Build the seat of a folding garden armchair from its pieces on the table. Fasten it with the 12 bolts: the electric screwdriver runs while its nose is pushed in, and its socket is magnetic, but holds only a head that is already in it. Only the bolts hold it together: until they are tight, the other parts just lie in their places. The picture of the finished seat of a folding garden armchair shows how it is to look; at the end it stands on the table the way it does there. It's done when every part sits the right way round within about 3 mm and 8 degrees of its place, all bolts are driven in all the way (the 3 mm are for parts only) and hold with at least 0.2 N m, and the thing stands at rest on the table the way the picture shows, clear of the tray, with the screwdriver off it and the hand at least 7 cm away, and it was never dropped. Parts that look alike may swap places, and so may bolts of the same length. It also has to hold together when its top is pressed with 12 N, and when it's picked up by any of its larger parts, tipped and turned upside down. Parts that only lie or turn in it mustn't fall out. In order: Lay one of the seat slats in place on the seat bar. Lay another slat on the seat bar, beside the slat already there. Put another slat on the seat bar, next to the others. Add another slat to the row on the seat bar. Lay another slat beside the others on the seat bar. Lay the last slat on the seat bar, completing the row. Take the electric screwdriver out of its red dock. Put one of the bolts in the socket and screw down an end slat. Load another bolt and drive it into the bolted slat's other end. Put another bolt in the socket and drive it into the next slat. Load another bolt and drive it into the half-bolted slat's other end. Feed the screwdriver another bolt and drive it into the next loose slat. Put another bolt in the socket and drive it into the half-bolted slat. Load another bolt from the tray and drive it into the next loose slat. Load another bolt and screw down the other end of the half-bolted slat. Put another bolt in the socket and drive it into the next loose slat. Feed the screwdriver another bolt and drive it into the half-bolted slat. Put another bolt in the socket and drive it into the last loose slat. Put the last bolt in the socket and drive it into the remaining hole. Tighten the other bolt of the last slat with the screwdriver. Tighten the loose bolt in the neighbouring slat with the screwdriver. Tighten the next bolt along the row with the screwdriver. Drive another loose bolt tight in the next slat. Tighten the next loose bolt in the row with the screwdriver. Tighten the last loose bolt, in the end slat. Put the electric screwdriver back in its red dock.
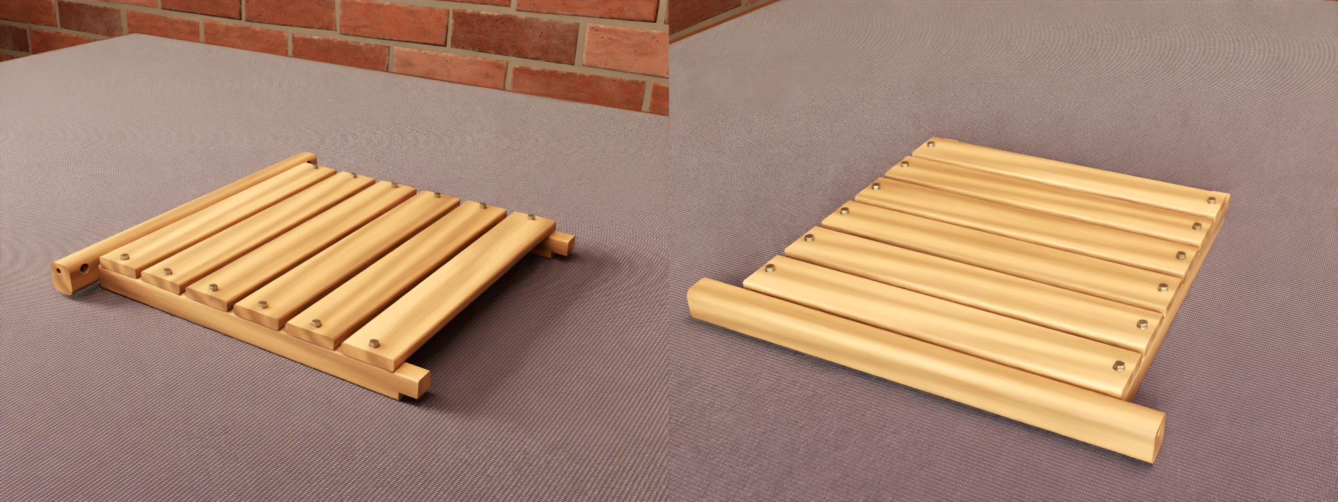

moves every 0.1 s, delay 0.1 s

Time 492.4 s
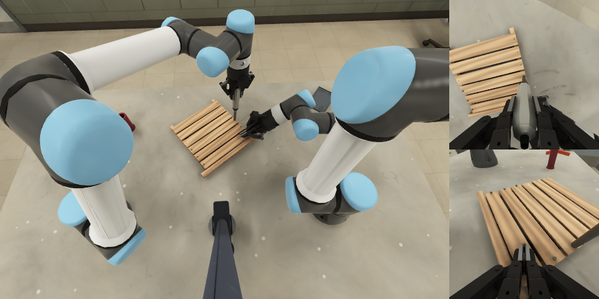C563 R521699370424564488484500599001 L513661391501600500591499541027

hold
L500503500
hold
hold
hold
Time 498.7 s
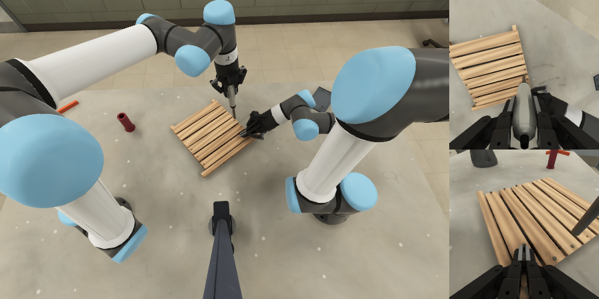C563 R521699370424564488484500599001 L506650385517599501589484542027

R500492500 L466488458504500476500
R500489500 L473497460505501479500
R500489500 L482503469504501485500
R500490500 L492507481503501492500
R500492500 L500508492501501497500
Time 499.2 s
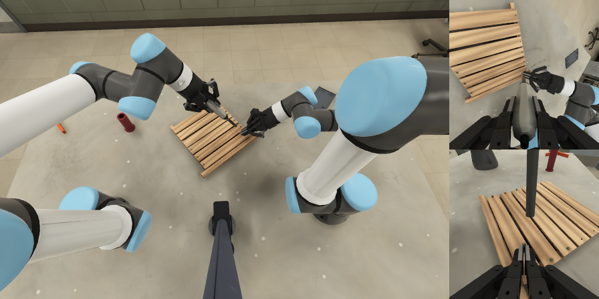C563 R522695369424564488484499599001 L491648366552585508577449539027

R500494500 L503507498500500499500
R500497500 L503506500
L502504500
L501503501
L501501501
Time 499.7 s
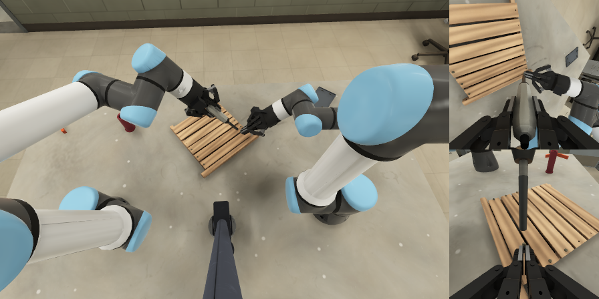C563 R522693370424564488484499599001 L492651365553584509576448538027

L501501500
hold
hold
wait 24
L501500501
L501502501
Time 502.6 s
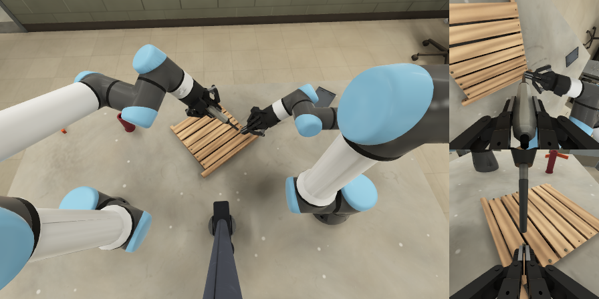C563 R522693370424564488484499599001 L492652365553584509576448538027

L501503501
L502503501
L502503500
L502503500
L502502501
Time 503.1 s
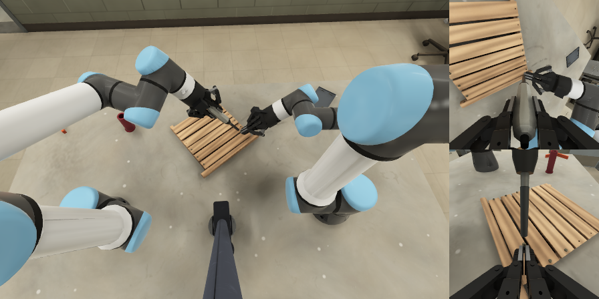C563 R521693369424564488484499599001 L493653365553584508576448538027

L502502501
R500499500 L502502501
L502503500
L502502500
L502502501
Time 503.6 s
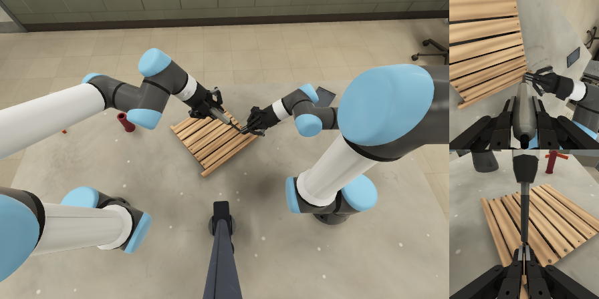C563 R521692370424564488484499599001 L495655366553584509576448538027

hold
L501501500
L501500500497496499500
L501501500494491498500
L501501500489482497500
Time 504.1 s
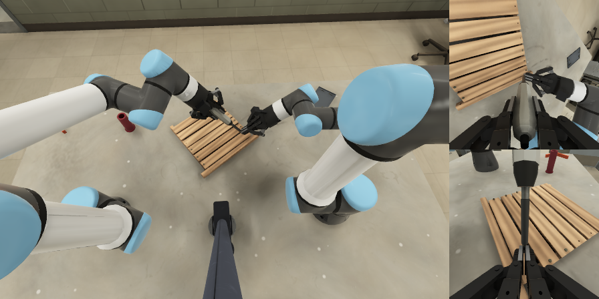C563 R522693369424564488484499599001 L495656366553584509576448539027

L500501499484474497500
L500501499482471497500
L500501500483473497500
L500501500493489499500
L501501500506509501500
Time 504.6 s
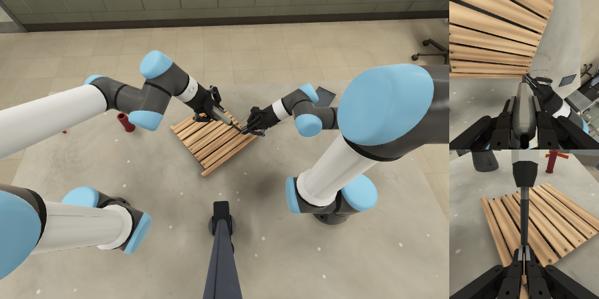C563 R522693369424564488484499599001 L495656366553584509545463581027

L501501500516525503500
L501501501522535504500
L501501500524538504500
L501501500524539505500
L501501500524538505500
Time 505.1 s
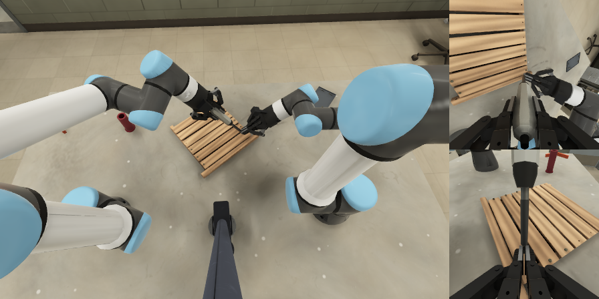C563 R522693369425564488484499599001 L495656366554584509575448540027

L500501500523537504500
L500501500514523503500
L501501501503506501500
L501501500494491500500
L501501500487480498500
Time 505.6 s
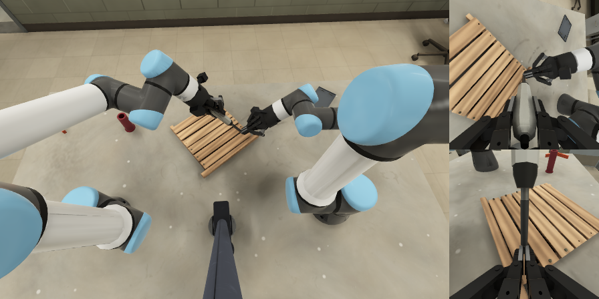C563 R522693369425564488484499599001 L496656366554584508584448484027

L500501500484474498500
L500501500484475497500
L501502500487479498500
L501501500491485499500
L501501500495492499500
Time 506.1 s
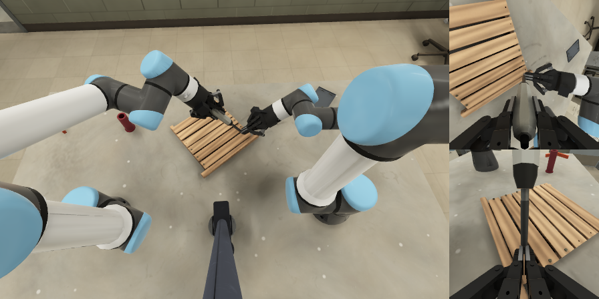C563 R522693370425565488484499599001 L496657366554584508579447531027

hold
hold
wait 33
R499500500500500500514 L500500500
R499500500500500500509
L500499500
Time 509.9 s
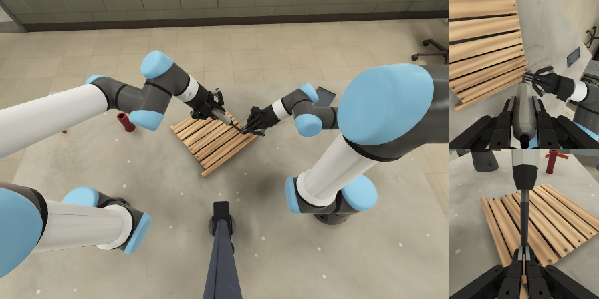C563 R522693370424564488484499599001 L496657366554584508576448538027

hold
hold
hold
R501500500
R503498500
R505495501 L499498500
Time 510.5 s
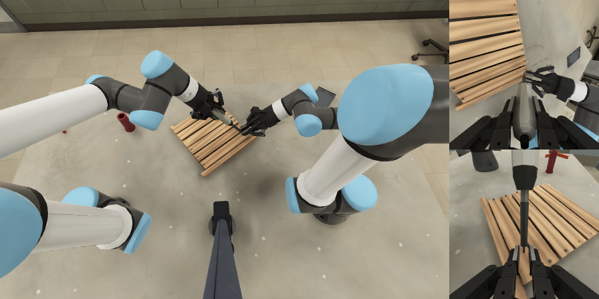C563 R521693370424564488484499599015 L496657366553584508576448538027

R510490502 L497495500
R515485503 L494491499
R520479505501499500500 L489488498500500502500
R523476508503497499500 L483487498499499504500
R527477511509492497500 L477487497499499507500
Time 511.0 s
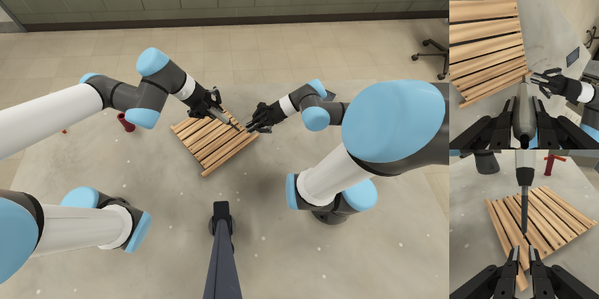C563 R528686371424564488484499599015 L493654365553585508577449538027

R530481514514487496500 L472489497498499511500
R532486517518483495500 L470492497498499514500
R533491519520480493500 L470494498497499515500
R533494520521477492500 L471497498497499515500
R534496521521476492495 L471499498497500516500
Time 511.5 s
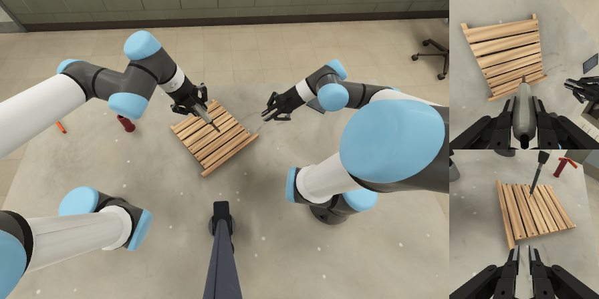C563 R545677378432573490460475588015 L478649364535594507584466541027

R533498522520476492500 L471501499497501516500
R534500523520476492500 L471503499497501515500
R533502522519475492500 L474506499497501513500
R534503521517474491500 L477508500497501511500
R534503521516474490500 L483508500498500507500
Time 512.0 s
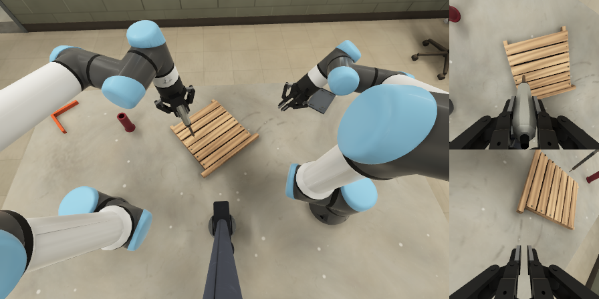C563 R563676389448585493423457547010 L463650364508600502591492541027

R533505522516473490500 L490507500499500504500
R533506523514473490500 L496506500
R534508523512473490500 L499504500
R534510523512472489500 L500502500
R533512522511471489500 L500501500
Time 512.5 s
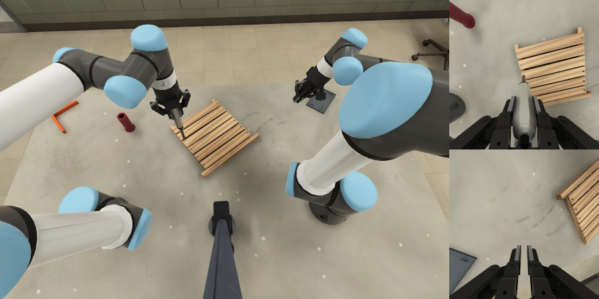C563 R581679401467594496406467493010 L458653364501600500591499541027

R532513521509471489500 L500501500
R531514521508471488500 L500501500
R530517520507471488500 L500501500
R528520519505472488500 L500501500
R524522516503477490500
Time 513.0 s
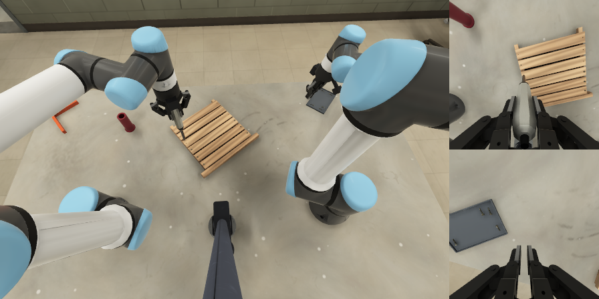C563 R599686411488599499420490441010 L458654364501600500591499541027

R519524513502482492500 L500501500
R512522509502490495500
R506519505501496498500 L501501501
R503514502501498499500
R501509501 L500500500
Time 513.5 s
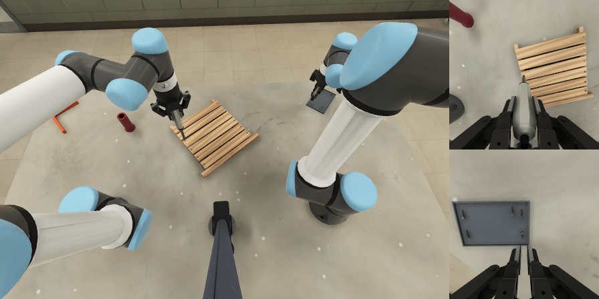C563 R608696417499600500438500421010 L458655364501600500591499541027

hold
R499501500
hold
R500500500
hold
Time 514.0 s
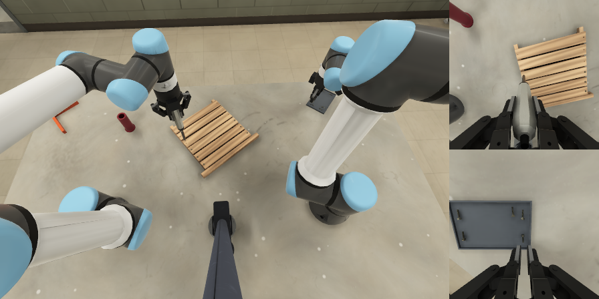C563 R608700417500600500439500421010 L458655364501600500591499541027

hold
hold
hold
hold
hold
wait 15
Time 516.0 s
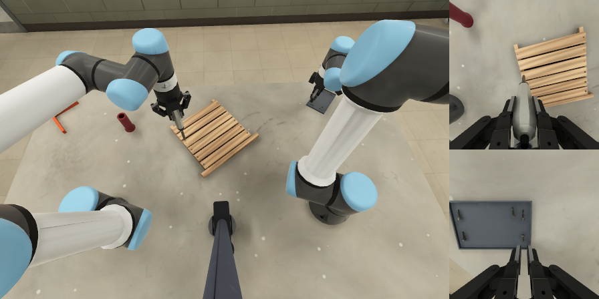C563 R608700417500600500439500421010 L458655364501600500591499541027

hold
hold
hold
hold
hold
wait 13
